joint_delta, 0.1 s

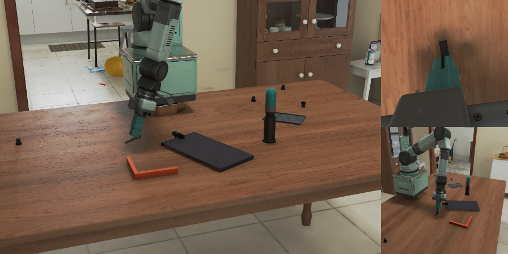R joints -5 53 -21 127 44 -4 31, 360 -188 53, 4 -34 -94, -99 -14 0, 3. Camera 1975 -530 685, -89 30 -35, 32 95 -1

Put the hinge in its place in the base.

R577461542485462580468497
